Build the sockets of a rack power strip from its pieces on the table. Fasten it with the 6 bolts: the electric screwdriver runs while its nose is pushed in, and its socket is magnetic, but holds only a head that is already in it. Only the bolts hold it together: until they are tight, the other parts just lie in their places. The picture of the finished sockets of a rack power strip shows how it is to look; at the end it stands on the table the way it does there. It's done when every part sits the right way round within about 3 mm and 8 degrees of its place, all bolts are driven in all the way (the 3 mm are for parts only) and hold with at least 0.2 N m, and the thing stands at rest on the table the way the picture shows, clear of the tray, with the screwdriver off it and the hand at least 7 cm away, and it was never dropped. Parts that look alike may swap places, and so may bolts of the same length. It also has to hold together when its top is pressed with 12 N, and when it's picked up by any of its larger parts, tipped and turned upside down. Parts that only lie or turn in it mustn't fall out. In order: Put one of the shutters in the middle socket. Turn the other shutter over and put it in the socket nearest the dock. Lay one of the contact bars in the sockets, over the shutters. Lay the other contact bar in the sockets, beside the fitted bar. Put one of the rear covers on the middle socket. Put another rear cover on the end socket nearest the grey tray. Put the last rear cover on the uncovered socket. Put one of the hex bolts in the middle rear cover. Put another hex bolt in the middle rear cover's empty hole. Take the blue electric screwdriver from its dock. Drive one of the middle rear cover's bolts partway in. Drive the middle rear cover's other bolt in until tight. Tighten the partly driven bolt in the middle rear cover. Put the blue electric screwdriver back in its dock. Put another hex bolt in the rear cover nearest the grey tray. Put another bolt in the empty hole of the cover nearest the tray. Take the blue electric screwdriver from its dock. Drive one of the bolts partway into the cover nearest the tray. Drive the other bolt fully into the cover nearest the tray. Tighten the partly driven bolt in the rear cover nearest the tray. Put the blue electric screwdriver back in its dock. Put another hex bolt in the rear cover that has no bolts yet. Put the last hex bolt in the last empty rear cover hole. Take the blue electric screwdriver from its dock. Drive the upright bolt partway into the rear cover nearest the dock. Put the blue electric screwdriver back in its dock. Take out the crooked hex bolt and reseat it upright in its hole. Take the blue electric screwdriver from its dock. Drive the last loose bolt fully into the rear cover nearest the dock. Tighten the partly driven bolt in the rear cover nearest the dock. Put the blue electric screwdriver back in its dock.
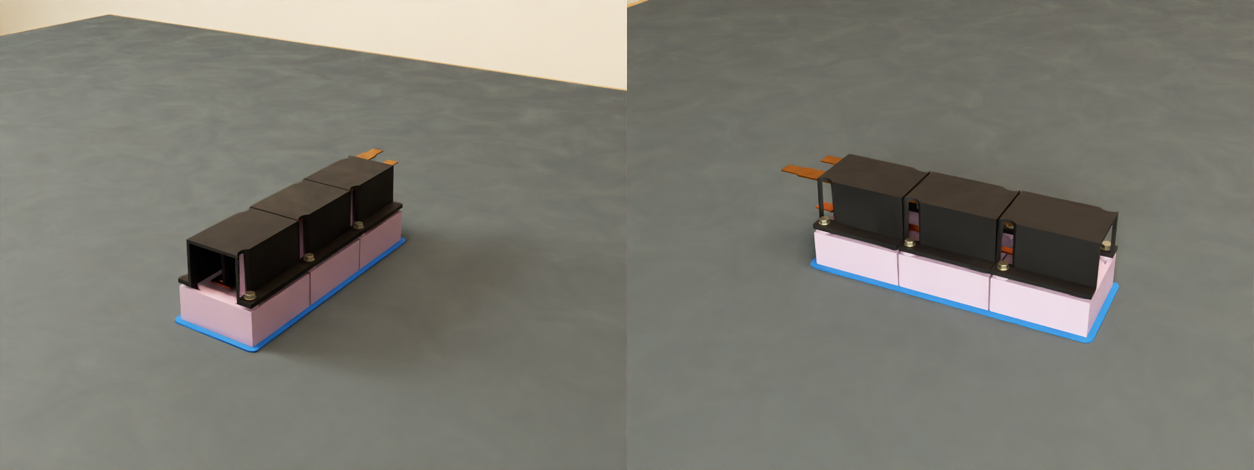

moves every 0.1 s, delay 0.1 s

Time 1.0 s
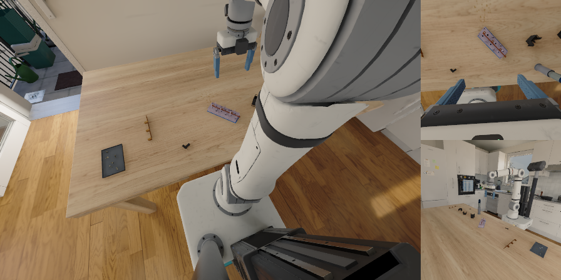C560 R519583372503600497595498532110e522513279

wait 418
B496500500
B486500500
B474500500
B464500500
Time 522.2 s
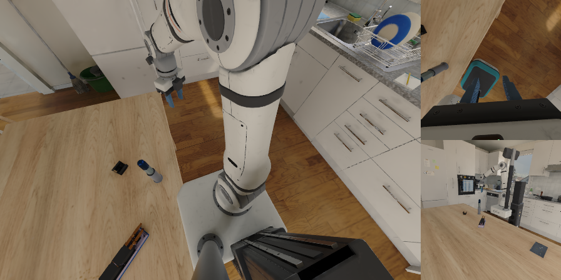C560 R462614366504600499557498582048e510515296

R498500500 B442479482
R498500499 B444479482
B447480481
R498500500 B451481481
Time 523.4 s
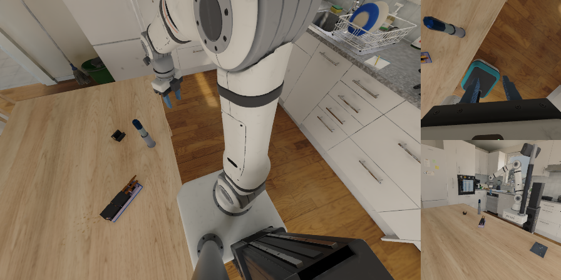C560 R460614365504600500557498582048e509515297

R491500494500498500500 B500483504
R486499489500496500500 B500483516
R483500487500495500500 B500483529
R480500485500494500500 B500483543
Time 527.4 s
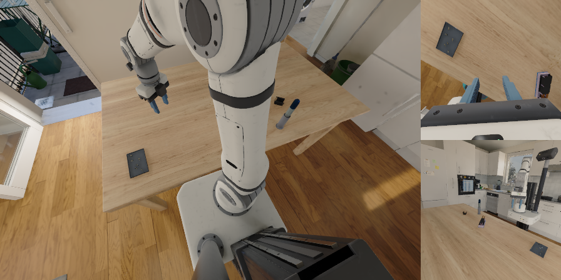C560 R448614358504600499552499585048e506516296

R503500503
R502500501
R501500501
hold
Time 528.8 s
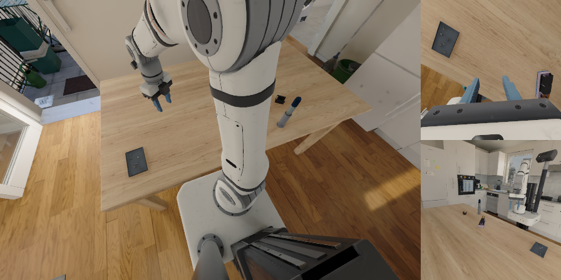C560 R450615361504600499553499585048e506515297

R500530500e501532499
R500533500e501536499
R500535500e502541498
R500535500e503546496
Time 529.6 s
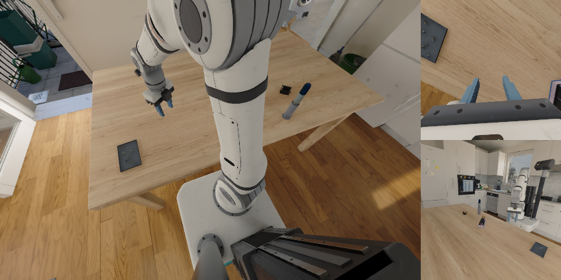C560 R450622360503600499553499585048e504515300

R500520500e510550489
R500515500e510544489
R500508500e509536490
Re508527491
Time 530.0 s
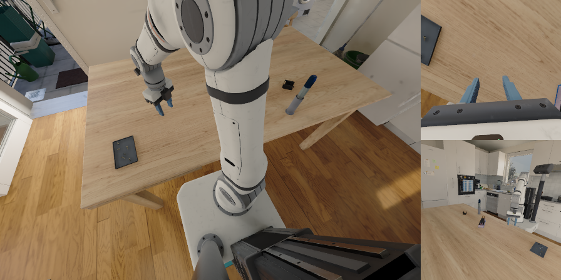C560 R450620360503600499553499585048e504515299

Re505518494
hold
hold
hold
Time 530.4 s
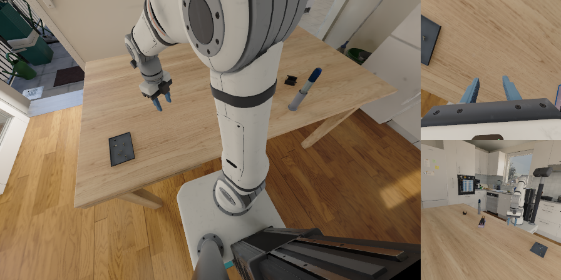C560 R450614360504600499553499585048e506516297

hold
hold
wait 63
R501500501500500500524
R505499504501502499500
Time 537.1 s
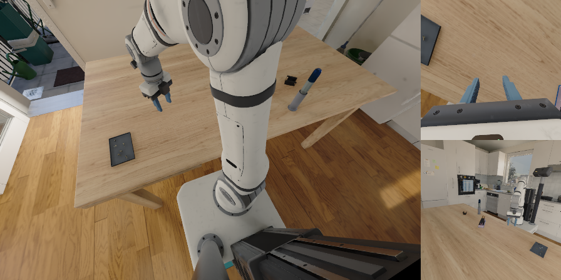C560 R450614360504600499553499585048e506516297

R511499508503506499500
R523499512505511498500
R534498517508516496500
R541499521509519495500
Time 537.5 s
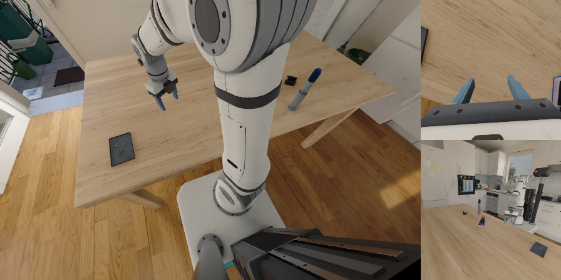C560 R457614364506600504563493578072e508515296

R545499524510521494500
R548500526511522494500
R549500526512522494500
R549501526511523494500
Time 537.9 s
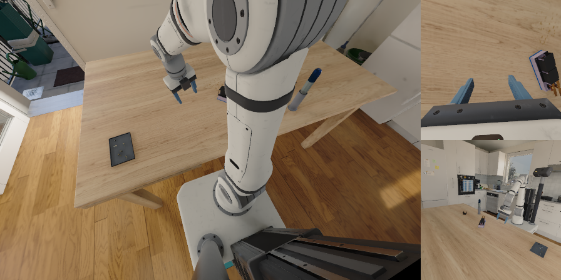C560 R476614375517597515582478553072e512514294

R549501527511523494500
R550502527511523493500
R550502525512522493500
R550503525512522494500
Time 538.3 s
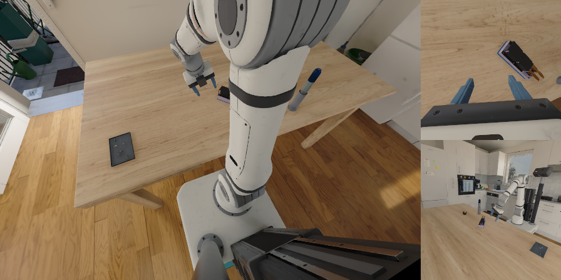C560 R497614386531592522592465519072e514515296

R550503525511522494500
R549503525511523494500
R549504525511523493500
R549504525511523493500
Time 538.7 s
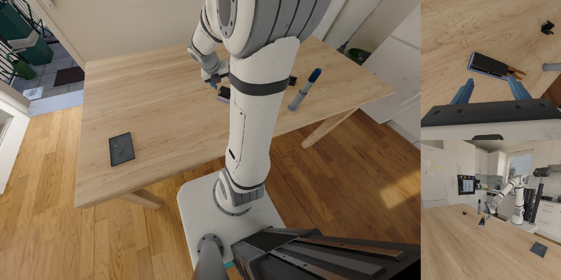C560 R518616396546586524589457483072e515516303

R549503525511522494500
R549502523512522494500
R549502521512522494500
R548505522511522494500
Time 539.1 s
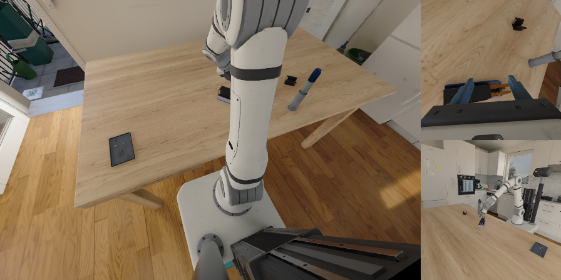C560 R539617406560578520574456449072e516520315

R548507523511523493500
R549508523511523493500
R549507521511522494500
R549507520511522494500
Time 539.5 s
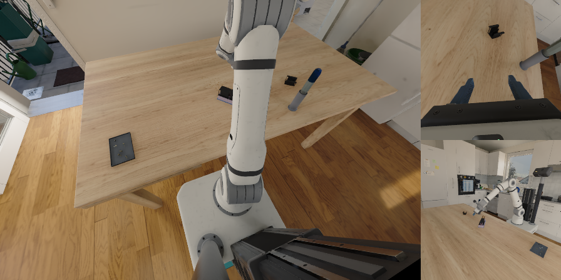C560 R560619415571570509549461422072e520526329

R548508520511522494500
R546509522511522494500
R546509522511522494500
R546510522511522494500
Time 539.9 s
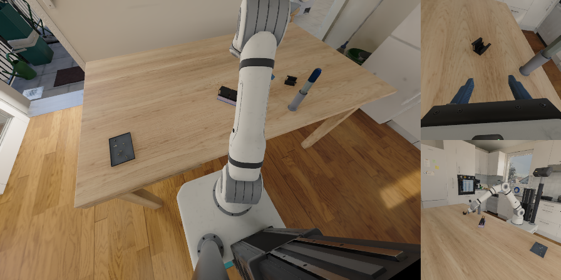C560 R580623424577564496517472405072e527537344

R546511521511522494500
R545511521511521494500
R544510520510521494500
R542510519509520494500
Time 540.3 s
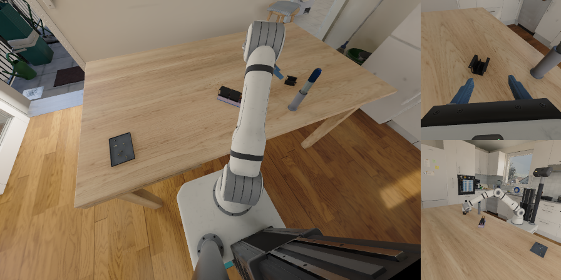C560 R599627433578559480484488402072e536554359

R537510517509518495500
R528509512507513496500
R518506507505508497500
R509503504
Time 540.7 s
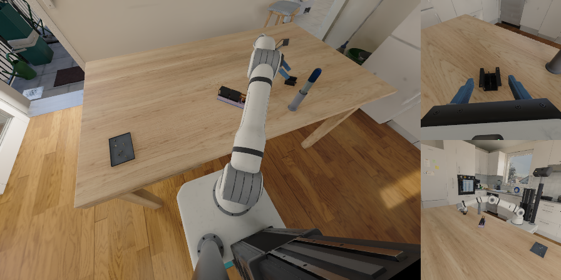C560 R614631438575557468461500408072e545576369

hold
hold
R500499500500500500500
hold
hold
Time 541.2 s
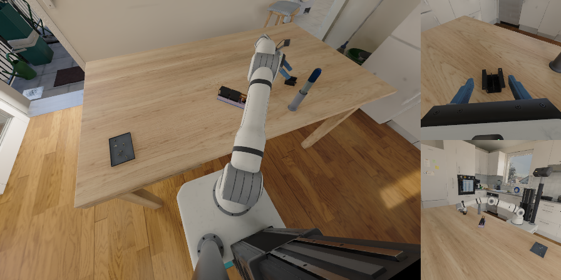C560 R615631439575557468459502409072e547580370

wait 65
R501501499
R502503497
R506507496500499500500
R509510495
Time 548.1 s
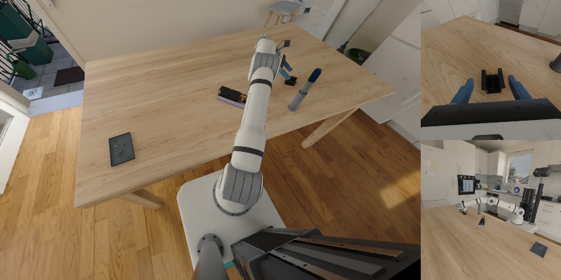C560 R616632438575557468459502409072e547580370

R510512495
R509511495
R509510496500499500500
R508508496
